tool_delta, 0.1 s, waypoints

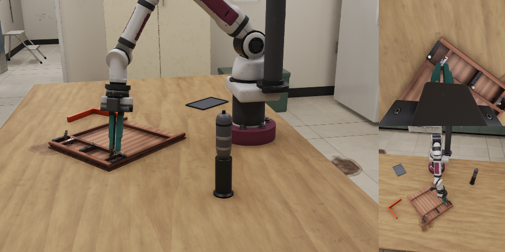R -215 453 1151, -8 96 -25, -98 -3 18, 6. Camera 1254, -1 33 95, 100 2 0

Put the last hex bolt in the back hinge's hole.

R498500503500500500498
